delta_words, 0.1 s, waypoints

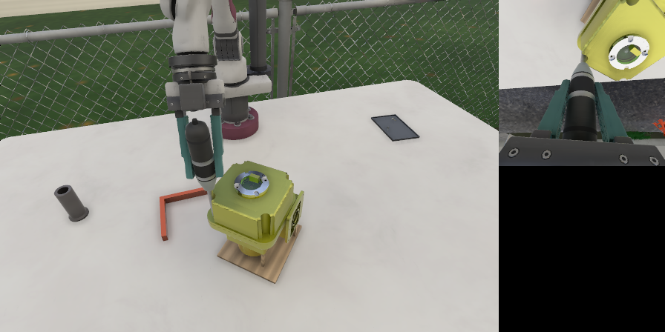R -83 298 338, 2 91 -42, 100 -2 2, 36. Camera 561, -2 65 76, 100 4 0

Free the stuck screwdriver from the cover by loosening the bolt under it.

R left 1 tipaway 0 close 36
